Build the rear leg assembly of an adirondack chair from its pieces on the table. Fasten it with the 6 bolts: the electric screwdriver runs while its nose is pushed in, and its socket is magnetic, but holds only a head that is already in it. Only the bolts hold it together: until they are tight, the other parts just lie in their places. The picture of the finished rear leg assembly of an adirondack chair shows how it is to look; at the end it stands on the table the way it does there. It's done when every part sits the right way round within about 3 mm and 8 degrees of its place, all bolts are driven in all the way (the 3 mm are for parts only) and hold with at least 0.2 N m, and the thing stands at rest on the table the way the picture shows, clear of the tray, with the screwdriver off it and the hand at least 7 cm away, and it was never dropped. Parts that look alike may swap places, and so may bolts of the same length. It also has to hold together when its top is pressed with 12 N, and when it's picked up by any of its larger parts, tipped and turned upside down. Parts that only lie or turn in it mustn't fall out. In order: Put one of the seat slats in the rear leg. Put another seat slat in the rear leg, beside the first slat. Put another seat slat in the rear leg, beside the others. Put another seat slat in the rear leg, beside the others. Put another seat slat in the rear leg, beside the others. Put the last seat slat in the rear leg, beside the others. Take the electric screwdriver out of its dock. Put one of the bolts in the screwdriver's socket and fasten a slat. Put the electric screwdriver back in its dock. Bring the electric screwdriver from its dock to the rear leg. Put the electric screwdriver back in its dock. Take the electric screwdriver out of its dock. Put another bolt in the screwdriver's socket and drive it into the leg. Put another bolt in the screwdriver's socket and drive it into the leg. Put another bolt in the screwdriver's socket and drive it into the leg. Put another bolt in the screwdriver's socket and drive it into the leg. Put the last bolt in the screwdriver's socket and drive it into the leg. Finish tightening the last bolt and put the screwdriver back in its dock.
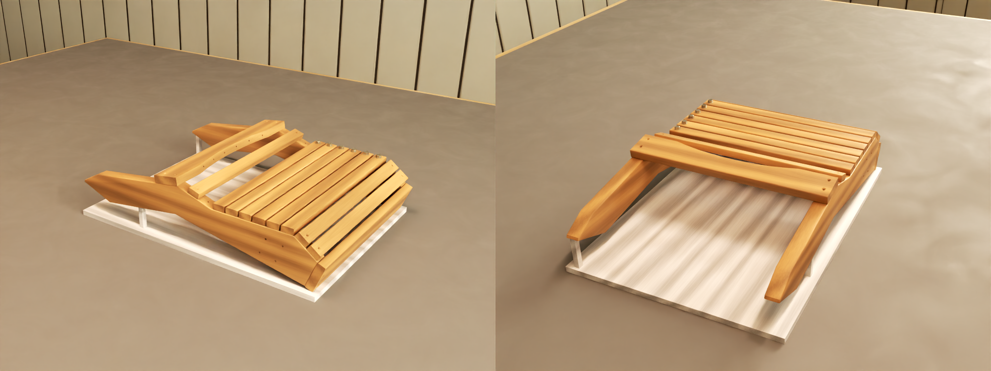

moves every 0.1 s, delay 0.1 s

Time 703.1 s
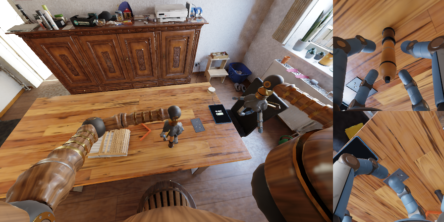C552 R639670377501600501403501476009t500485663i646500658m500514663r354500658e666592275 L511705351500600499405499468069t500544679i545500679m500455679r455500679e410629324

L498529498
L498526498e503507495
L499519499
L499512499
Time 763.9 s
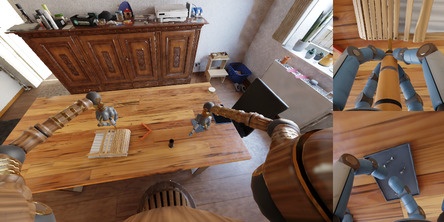C552 R581740393501600500435500576009t500486663i646500658m500514663r356500660e634621317 L392701379503600503433505426023t500525678i522499678m499482680r479499678e350615281

Lt497481489
Lt497481489
Lt497481489
L500499499t497481489
Lt497481489
L500499499t497481489r531499479
L500499499t497481489
Lt497481489
Lt497481489r530499480
Lt497481489
Lt497481489
Lt497481489r531499479
L500499499t497481489
Lt497481489
L499500499t497481489r530499480
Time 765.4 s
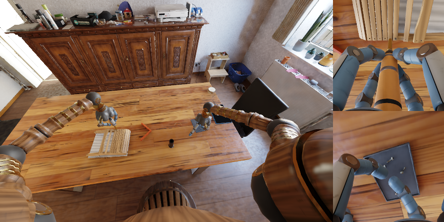C552 R581740393501600500435500576009t500486663i646500658m500514663r356500660e634621317 L391702379503600503433505426023t500525678i522499678m499482680r479499678e350615281

L499501499t497481489
L500501498t497481489
Lt497481489r531499479
L500499499t497481489
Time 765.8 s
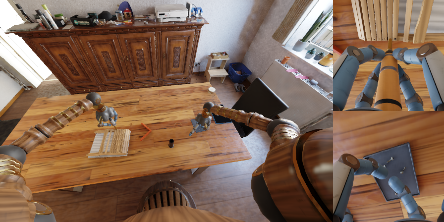C552 R581740393501600500435500576009t500486663i646500658m500514663r356500660e634621317 L391703379504600503433505426023t500525678i522499678m499482680r479499678e350615281

Lt497481489r530499480
Lt497481489
Lt497481489
Lt497481489
Lt497481489
Lt497481489
Lt497481489
Lt497481489
Lt497481489r531499479
Lt497481489
Lt497481489r530499480
Lt497481489
Lt497481489
Lt497481489
Lt497481489
Lt497481489
Lt497481489
Lt497481489
Lt497481489r531499479
L501498499t497481489
L502498499t497481489m500527484r530499480
L502499499t497481489
L502499499t497481489
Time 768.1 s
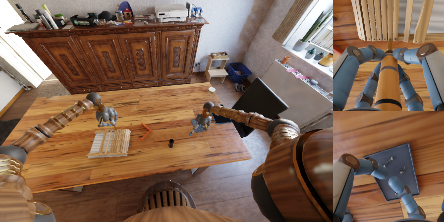C552 R581740393501600500435500576009t500486663i646500658m500514663r356500660e634621317 L392703379503600503433505426023t500525678i522499678m499482680r479499678e350616281

L502499499t497481489r531500479
Lt497481489
Lt497481489r530500480
L499499499t497481489
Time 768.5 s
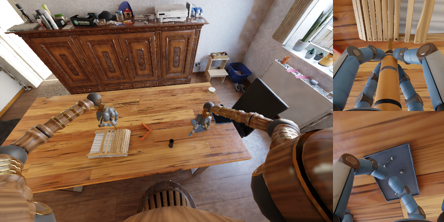C552 R581740393501600500435500576009t500486663i646500658m500514663r356500660e634621317 L392703379503600503433504426023t500525678i522499678m499482680r479499678e351616281

Lt497481489
Lt497481489
Lt497481489
Lt497481489
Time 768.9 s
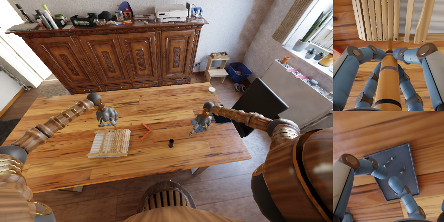C552 R581740393501600500435500576009t500486663i646500658m500514663r356500660e634621317 L392703379503600503433505426023t500525678i522499678m499482680r479499678e351616281

Lt497481489
Lt497481489
Lt497481489
Lt497481489
Lt497481489
Lt497481489
Lt497481489
Lt497481489
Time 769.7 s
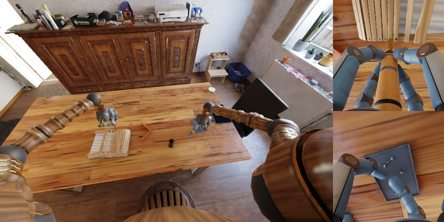C552 R581740393501600500435500576009t500486663i646500658m500514663r356500660e634621317 L392703379503600503433505426023t500525678i522499678m499482680r479499678e351616281

Lt497481489
Lt497481489
Lt497481489
Lt497481489
Lt497481489
Lt497481489
Lt497481489
Lt497481489
Lt497481489
Lt497481489
Lt497481489
Lt497481489
Lt497481489
Lt497481489
Lt497481489
Lt497481489
Lt497481489
Lt497481489
Lt497481489
Lt497481489
Lt497481489
Lt497481489
Lt497481489
Lt498484491i470502480m500523486r527499483
Lt499493497i486501493m500510495r512500494
Lt500501500i501500500m500499500r499500500
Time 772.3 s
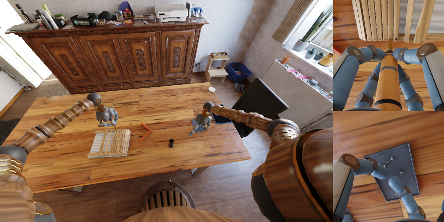C552 R581740393501600500435500576009t500486663i646500658m500514663r356500660e634621317 L392703379503600503433505426023t500525678i522499678m499482680r479499678e351616281

L499500498499500501500t500501500
L498500497498500503500
L499501497498500503500
L499502498
